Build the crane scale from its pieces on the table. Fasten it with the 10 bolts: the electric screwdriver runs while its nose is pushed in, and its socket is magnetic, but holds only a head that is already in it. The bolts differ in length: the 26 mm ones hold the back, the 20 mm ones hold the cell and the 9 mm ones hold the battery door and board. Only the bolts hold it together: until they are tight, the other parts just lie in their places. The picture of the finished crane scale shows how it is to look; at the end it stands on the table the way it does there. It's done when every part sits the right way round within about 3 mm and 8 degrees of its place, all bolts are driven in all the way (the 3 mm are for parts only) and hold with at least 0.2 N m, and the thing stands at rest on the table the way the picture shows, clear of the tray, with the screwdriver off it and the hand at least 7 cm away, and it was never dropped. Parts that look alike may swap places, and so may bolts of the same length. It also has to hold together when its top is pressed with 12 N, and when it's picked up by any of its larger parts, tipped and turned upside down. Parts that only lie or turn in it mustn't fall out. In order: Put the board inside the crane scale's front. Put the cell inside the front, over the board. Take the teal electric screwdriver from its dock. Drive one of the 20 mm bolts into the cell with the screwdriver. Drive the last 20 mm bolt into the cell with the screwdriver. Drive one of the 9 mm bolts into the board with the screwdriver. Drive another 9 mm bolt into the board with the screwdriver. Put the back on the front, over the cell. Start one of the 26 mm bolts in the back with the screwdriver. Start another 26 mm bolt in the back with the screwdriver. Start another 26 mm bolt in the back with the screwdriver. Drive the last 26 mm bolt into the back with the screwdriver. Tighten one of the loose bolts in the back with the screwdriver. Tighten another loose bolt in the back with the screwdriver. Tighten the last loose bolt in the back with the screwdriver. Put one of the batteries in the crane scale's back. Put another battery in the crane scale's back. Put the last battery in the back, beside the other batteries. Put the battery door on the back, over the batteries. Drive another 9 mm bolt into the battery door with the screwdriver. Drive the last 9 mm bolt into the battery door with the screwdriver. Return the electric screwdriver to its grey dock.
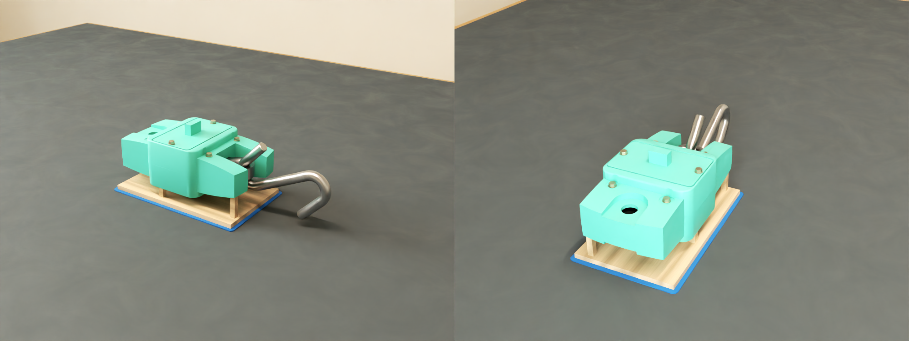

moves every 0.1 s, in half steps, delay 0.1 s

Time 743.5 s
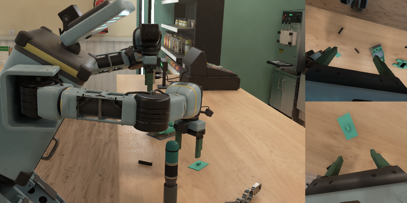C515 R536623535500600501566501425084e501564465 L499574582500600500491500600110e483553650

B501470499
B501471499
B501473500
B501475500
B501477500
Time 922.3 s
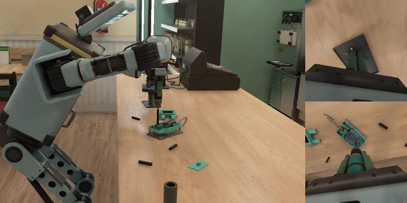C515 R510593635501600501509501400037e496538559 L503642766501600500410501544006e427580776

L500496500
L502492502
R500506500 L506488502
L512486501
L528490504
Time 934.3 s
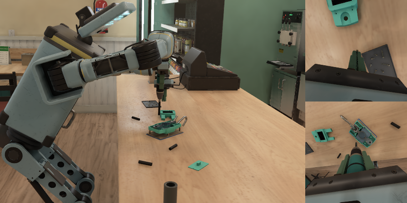C515 R514586651498598521509521403037e498540566 L521631749503595468406514531002e442585769

R519500611544500503500 L481470393457466513500
R517502605542500503500 L481472391457468517500
R516498593538502503500 L485470403463472517500
R513494581534502502500 L489472421469478514500
R510492559524500500500 L490478445477484512500e492506505
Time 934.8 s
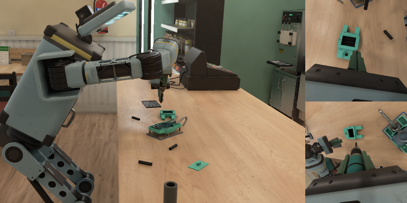C515 R518586677495585553508553416037e500550574 L517624724505580440400507500002e438588769

R507494538516500501500e501512518 L494488464484490507500
R503496520 L497494482490496503500
R500494506504500500500 L500496494496498500500
hold
hold
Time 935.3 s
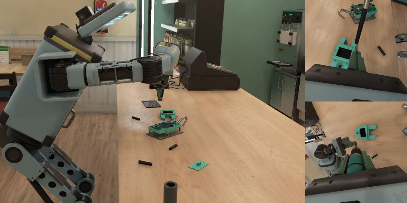C515 R520585686495577564507564423037e500554579 L515620715507571430400500491002e437589770

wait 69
R498498500
R498500502
R496504506
R493508511
R491508511
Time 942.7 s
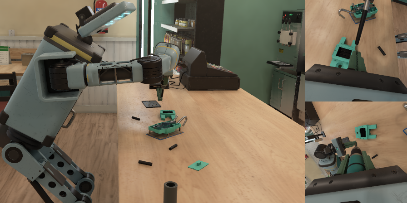C515 R519586687495577564507564423037e500554579 L515620715507572431400500491002e437589770

R493510511
R495508508 L500498500
R498504504
R498500502
L498498500
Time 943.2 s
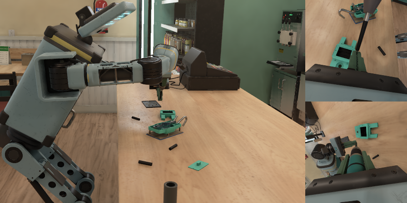C515 R518589690495577564507564423037e500556581 L515620715507572431400500491002e437589770

hold
hold
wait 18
R500500502
R500502504
R498506506
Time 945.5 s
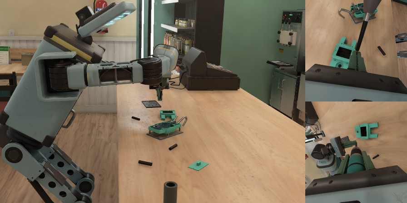C515 R518589690495577564507564424037e500556581 L515620715507572431400500490002e437589770

R499510508
R499510508
R501508508
R500508506
R498508504
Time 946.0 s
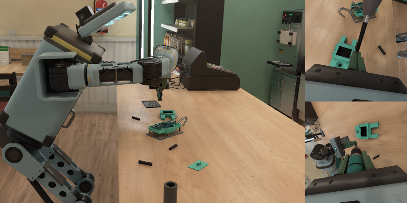C515 R518590691494577564507564424037e500557582 L515621716507572431400500490001e437589770

hold
hold
R500502504
R500500506
R500496502
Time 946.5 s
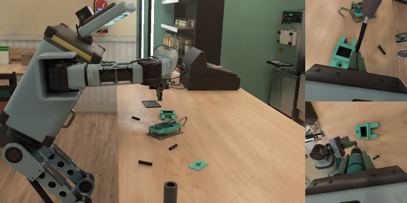C515 R518591691494577564507564424037e500557582 L515621716507572431400500490002e437589770

R500494494
R499494492
hold
hold
hold
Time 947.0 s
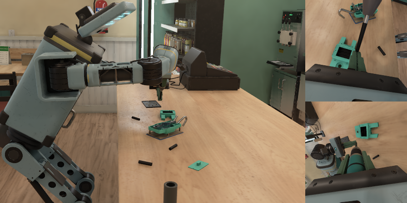C515 R518589690494577564507564424037e500556581 L515620715507572431400500491001e437589770

hold
hold
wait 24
L500500500500500500514
L500500500500500500508
hold
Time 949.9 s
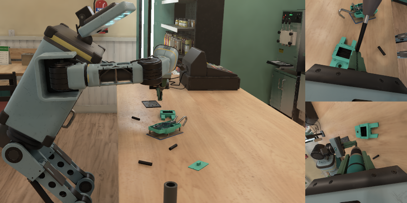C515 R518590690495577564507564424037e500556581 L515620715507572431400500490008e437589770

hold
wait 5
L500500500
L500498502
L500494506
R500494498 L501490510
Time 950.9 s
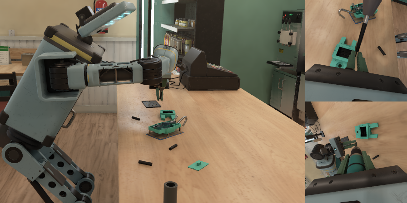C515 R518590690495577564507564423037e500556581 L515620715507572431400500491008e437589770

R500490494 L499486516502502498500
R499488488500500500500 L497484522504506494500
R498488474496500500500 L494490530507518485500
R499488456488500499500 L493500539512530475500
R495492432478500497500 L493510547520544465500
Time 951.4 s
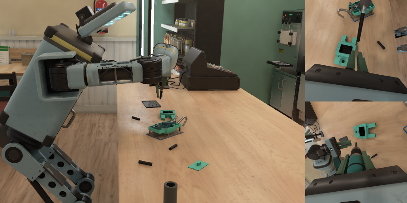C515 R517587684495580560507560421037e500553578 L514617723506575434401512504008e435587771

R490496412468500498500 L491518551523554458500
R491496396464500498500e493452458 L488520553525560456500
R493496388462500497500 L486522555525564458500e487488509
R492498384460500497500 L488520553525566460500
R490496386460500497500 L490520553526566462500
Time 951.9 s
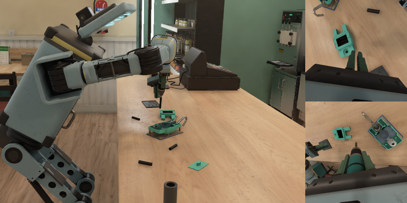C515 R515586660498594534509534406037e498544568 L512622736505585448426538555008e433586773

R491500390460500499500 L489526549524568468500
R493494400464500498500 L493522551524570470500
R497496424474500498500 L492520553524572472500
R499498450482500499500 L488520553524572474500
R500502474490500501500 L488520553525574478500
